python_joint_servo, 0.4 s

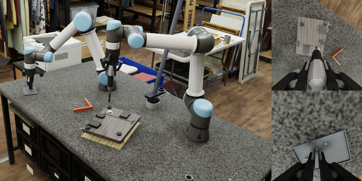R joints -46 25 111 137 90 -3, 545 -724 31, 3 -3 -100, 67 74 0, 8. L joints 38 7 81 89 90 68, 408 -21 358, 1 0 -100, 50 -87 0, 32. Camera 1482 1122 1032, -67 -59 -44, -69 72 9
right.servo_j([-0.795, 0.430, 1.938, 2.392, 1.570, -0.061])
right.gripper.move(0.008)
left.servo_j([0.662, 0.123, 1.416, 1.548, 1.571, 1.186])
left.gripper.move(0.032)

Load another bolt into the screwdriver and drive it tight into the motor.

right.servo_j([-0.795, 0.438, 1.942, 2.405, 1.570, -0.061])
right.gripper.move(0.009)
left.servo_j([0.662, 0.123, 1.413, 1.545, 1.571, 1.186])
left.gripper.move(0.022)
